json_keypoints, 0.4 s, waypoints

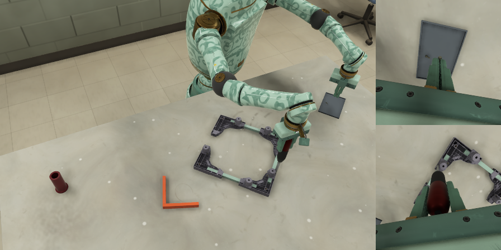R 612 -455 192, -1 1 -100, -50 -86 0, 32. L 634 79 65, -1 0 -100, 99 13 -1, 2. Base. Camera 774 -1204 1086, -41 51 -75, 78 63 0
{"right": {"points": [613.0, -456.1, 312.1, 625.0, -433.0, 192.1, 599.0, -477.7, 192.1]}, "left": {"points": [634.7, 79.3, 184.9, 644.8, 80.8, 64.8, 623.4, 77.9, 64.9]}, "base": [0.0, 0.0, 0.000]}

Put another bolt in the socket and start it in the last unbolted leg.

{"right": {"points": [613.1, -455.2, 307.0, 617.1, -446.0, 187.0, 607.1, -463.2, 187.0]}, "left": {"points": [634.8, 79.5, 185.0, 643.9, 80.9, 64.9, 624.0, 78.2, 65.1]}}
